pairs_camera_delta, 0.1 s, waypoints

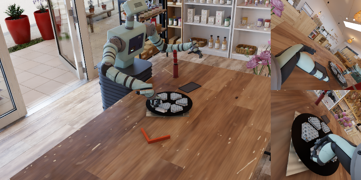R 132 113 1791, 4 89 46, 71 -35 61, 0, tips 14 32 91, 16 46 92, 5 37 54. L 474 -283 2221, -59 45 -67, -81 -32 50, 81, tips 13 10 103, 18 -88 105, 4 -90 106. Base. Camera 1007, -7 -87 -48

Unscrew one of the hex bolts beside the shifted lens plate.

R: position x=+0 y=+0 z=+0 rotation rx=-0.4 ry=-2.6 rz=-1.2 grip=+1 thumb thumb_x=+0 thumb_y=+4 thumb_z=-2 index index_x=+1 index_y=-4 index_z=-2 middle middle_x=+0 middle_y=+0 middle_z=+0 | L: position x=+0 y=+0 z=+0 rotation rx=-0.1 ry=-0.1 rz=-0.1 grip=-1 thumb thumb_x=+0 thumb_y=-1 thumb_z=+0 index index_x=+0 index_y=-1 index_z=+0 middle middle_x=+0 middle_y=+0 middle_z=+0 | base forward=+1 left=+0 turn_left=+0.0
